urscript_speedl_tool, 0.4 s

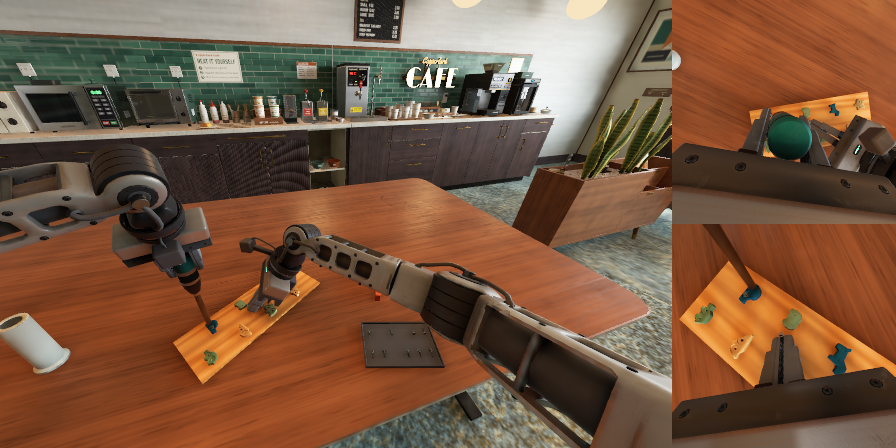R -189 432 370, -59 81 -9, -18 -2 98, 3. L -275 282 329, -20 91 35, 86 0 51, 33. Base. Head -10 31. Camera 455, 0 51 86, 100 0 0

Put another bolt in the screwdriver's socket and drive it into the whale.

speedl(in_tool([0.000, 0.000, 0.000, 0.00, 0.00, 0.00]), a=5) # right
rq_move(242) # right
speedl(in_tool([-0.001, -0.002, 0.004, 0.00, 0.00, 0.00]), a=5) # left
rq_move(203) # left
set_base([0.000, 0.000, 0.000])
set_head([0.00, 0.00])
